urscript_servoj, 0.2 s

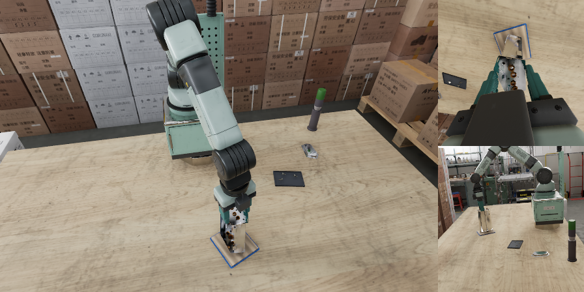R joints 8 43 21 100 -13 45 0, 477 48 184, -10 7 -99, 31 -95 -9, 55. Camera 904 -67 800, -75 13 -65, 18 98 -1
servoj([0.1388, 0.7461, 0.3705, 1.7408, -0.2340, 0.7897, 0.0010])
rq_move(106)

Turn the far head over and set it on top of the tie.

servoj([0.1316, 0.7497, 0.3679, 1.7301, -0.2356, 0.8121, 0.0029])
rq_move(109)
